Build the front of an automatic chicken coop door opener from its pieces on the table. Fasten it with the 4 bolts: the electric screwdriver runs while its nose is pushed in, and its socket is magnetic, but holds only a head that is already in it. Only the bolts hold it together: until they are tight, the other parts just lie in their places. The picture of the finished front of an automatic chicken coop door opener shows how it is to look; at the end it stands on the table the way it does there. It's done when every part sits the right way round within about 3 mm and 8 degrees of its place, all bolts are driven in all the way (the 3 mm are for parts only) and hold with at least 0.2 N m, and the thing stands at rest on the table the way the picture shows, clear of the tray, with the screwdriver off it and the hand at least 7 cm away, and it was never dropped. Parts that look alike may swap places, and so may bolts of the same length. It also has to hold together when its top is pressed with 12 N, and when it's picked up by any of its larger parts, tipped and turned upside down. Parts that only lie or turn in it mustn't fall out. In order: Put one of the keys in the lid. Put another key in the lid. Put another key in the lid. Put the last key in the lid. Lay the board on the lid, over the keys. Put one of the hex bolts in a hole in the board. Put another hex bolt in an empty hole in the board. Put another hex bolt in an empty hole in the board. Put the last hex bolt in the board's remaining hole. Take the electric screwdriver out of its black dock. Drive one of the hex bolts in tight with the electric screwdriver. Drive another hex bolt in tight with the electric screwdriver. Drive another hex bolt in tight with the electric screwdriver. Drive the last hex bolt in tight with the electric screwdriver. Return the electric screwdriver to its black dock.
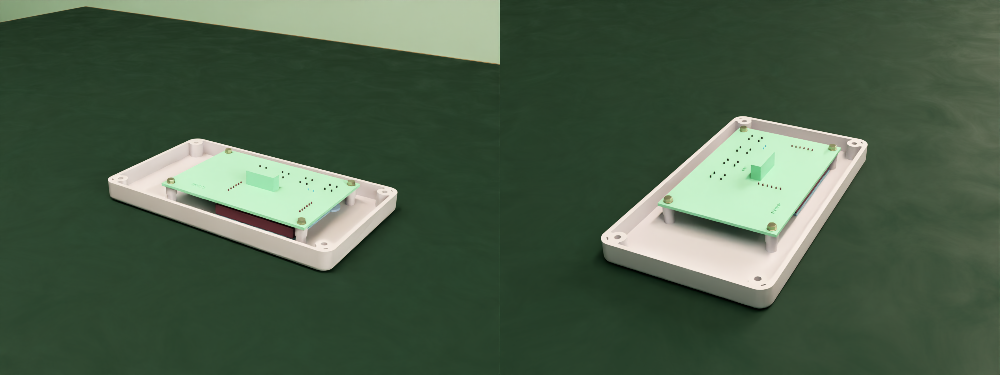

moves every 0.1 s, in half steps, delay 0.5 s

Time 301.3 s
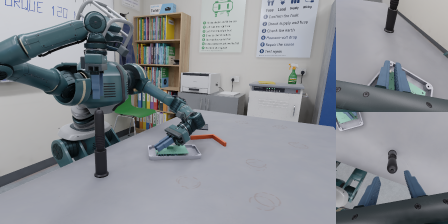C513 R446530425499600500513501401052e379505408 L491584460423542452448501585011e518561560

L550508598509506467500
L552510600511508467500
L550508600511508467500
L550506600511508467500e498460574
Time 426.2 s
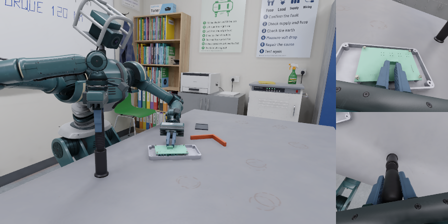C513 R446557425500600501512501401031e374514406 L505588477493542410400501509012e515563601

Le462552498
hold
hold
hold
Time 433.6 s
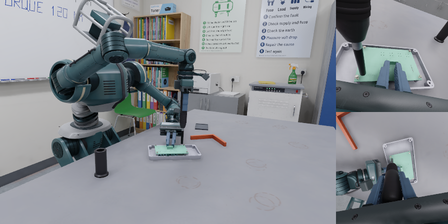C513 R519550483499600500512501401031e456491442 L505588477493543410400501509012e510570601

hold
hold
hold
hold
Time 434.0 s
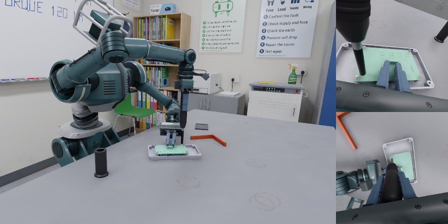C513 R519550483499600500512501401031e456491442 L505588477493543410400501509012e510570601

hold
hold
hold
hold
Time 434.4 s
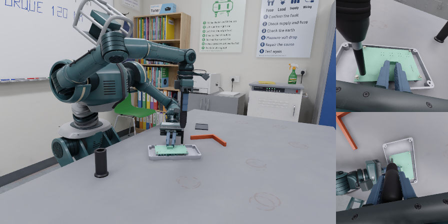C513 R519550483499600500512501401031e456491442 L505588477493543410400501509012e510570601

hold
hold
hold
hold
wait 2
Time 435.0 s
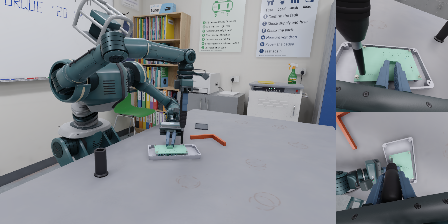C513 R519550483499600500512501401031e456491442 L505588477493543410400501509012e510570601

hold
hold
hold
hold
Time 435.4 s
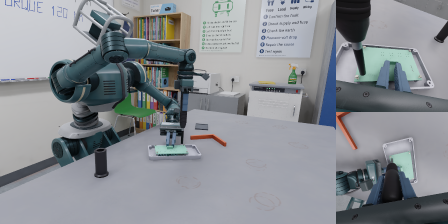C513 R519550483499600500512501401031e456491442 L505588477493543410400501509012e510570601

hold
hold
hold
hold
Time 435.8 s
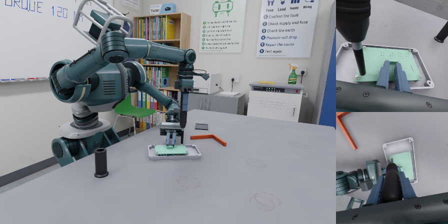C513 R519550483499600500512501401031e456491442 L505588477493543410400501509012e510570601

hold
hold
hold
hold
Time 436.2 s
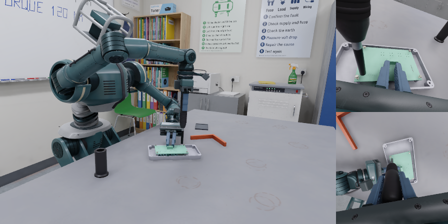C513 R519550483499600500512501401031e456491442 L505588477493543410400501509012e510570601

hold
hold
hold
hold
hold
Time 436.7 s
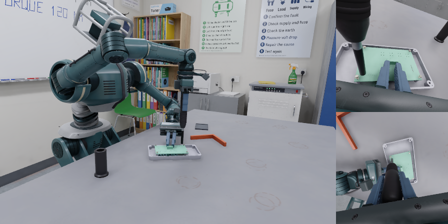C513 R519550483499600500512501401031e456491442 L505588477493543410400501509012e510570601

hold
hold
hold
hold
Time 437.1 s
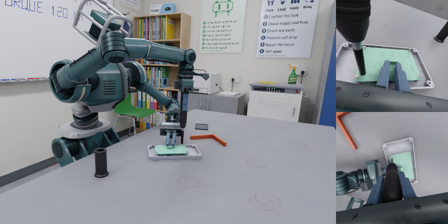C513 R519550483499600500512501401031e456491442 L505588477493543410400501509012e510570601

hold
hold
hold
hold
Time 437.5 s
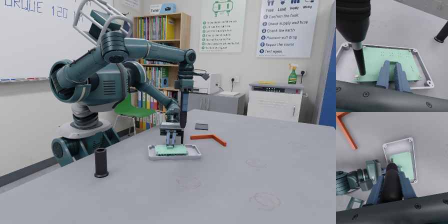C513 R519550483499600500512501401031e456491442 L505588477493543410400501509012e510570601

hold
hold
hold
R504498502
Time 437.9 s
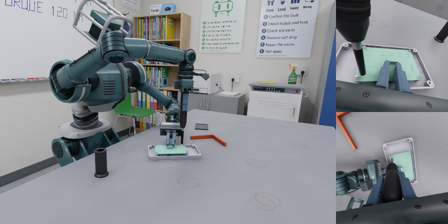C513 R519550483499600500512501401031e456491442 L505588477493543410400501509012e510570601

R510498505
R511500507
R510502505
R506502503
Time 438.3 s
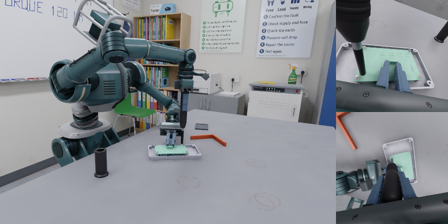C513 R519550483499600500512501401031e456491442 L505588477493543410400501509012e510570601

R502504500
hold
R500502498
R500500500
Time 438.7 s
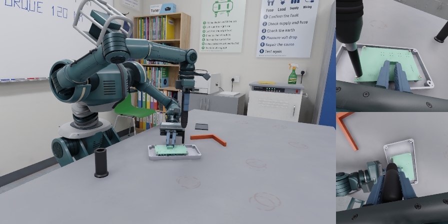C513 R520550484498600500512501401031e457491444 L505588477493543410400501509012e510570601

hold
R500502500
R500502500
hold
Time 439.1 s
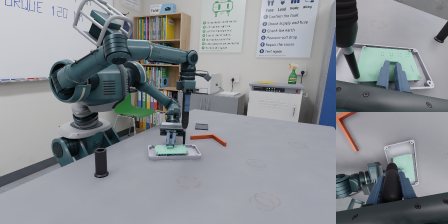C513 R521551484499600500512501401031e458492444 L505588477493543410400501509012e510570601

hold
hold
hold
hold
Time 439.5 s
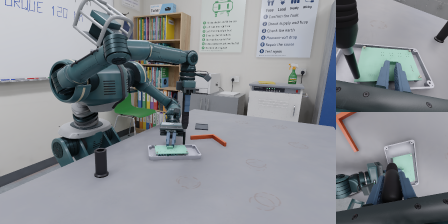C513 R521552484499600500512501401031e458492444 L505588477493543410400501509012e510570601

hold
hold
hold
hold
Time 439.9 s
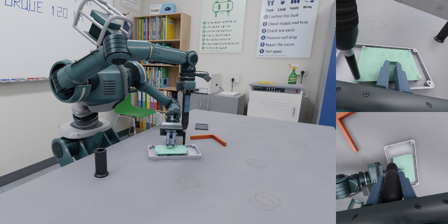C513 R521552484498600501512501401031e458492444 L505588477493543410400501509012e510570601

hold
hold
hold
hold
